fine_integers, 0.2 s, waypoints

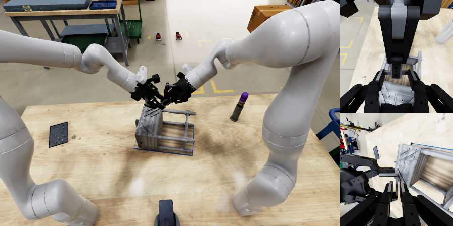R 439 -27 270, 0 71 -71, 0 -71 -71, 16. L 439 1 268, 0 -70 -72, -100 -1 2, 52. Camera -84 -5 821, 63 -4 -77, -7 -100 0
43869,-2709,27043,-23578,46,12,1604,43850,122,26771,17823,-17487,7050,5193

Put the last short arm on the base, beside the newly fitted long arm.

43899,-3014,27241,-23721,75,49,1600,43842,124,26867,17863,-17461,7030,4247
